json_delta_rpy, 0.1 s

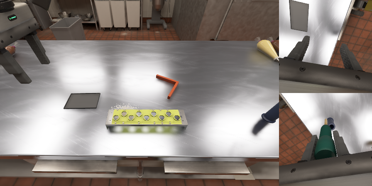R 414 -494 316, 3 2 -100, 95 -30 2, 34. L 375 254 283, 0 0 -100, -100 0 0, 70. Base. Head 0 45. Camera 122 0 450, 71 0 -71, 0 -100 0

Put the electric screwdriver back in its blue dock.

{"right": {"position": {"x": 1.3, "y": -10.8, "z": 2.2}, "rotation": {"roll": 0.3, "pitch": 0.0, "yaw": -8.2}, "grip": 0.22}}
